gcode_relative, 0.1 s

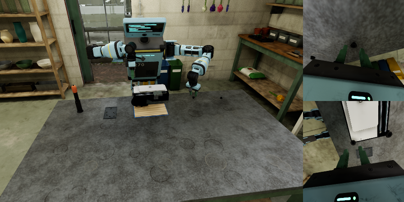R 475 -112 1039, 1 1 -100, 100 4 1, 31. L 404 405 809, -22 22 -95, -69 -72 0, 37. Base. Camera 1695 -89 1593, -84 8 -54, 10 100 0

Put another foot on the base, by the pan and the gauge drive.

T2 G91 G1 X-0.7 Y0.5 Z-3.7
